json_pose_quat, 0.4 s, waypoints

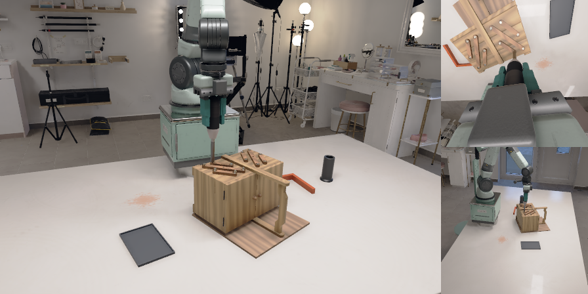R 340 -68 296, 0 1 -100, 13 -99 -1, 35. Camera 1160 -374 549, -87 35 -35, 37 93 2
{"arm": {"position": [0.340, -0.068, 0.296], "rotation": [0.004, -0.998, -0.067, 0.000], "gripper": 0.035}}

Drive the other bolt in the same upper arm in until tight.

{"arm": {"position": [0.340, -0.069, 0.292], "rotation": [0.000, -0.998, -0.066, -0.001], "gripper": 0.000}}
